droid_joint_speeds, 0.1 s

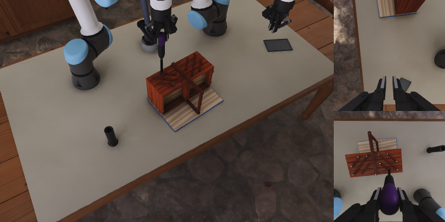R joints 28 -12 95 84 90 27, 354 -114 386, 0 0 -100, 0 -100 0, 34. L joints -15 -13 105 93 90 75, 477 392 322, 0 1 -100, -100 0 0, 14. Camera 1093 -509 1119, -48 27 -83, 49 87 0

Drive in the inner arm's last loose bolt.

[0.00, 0.00, 0.00, 0.00, 0.00, 0.00, 0.71, 0.00, 0.00, 0.00, 0.00, 0.00, 0.00, 0.84]
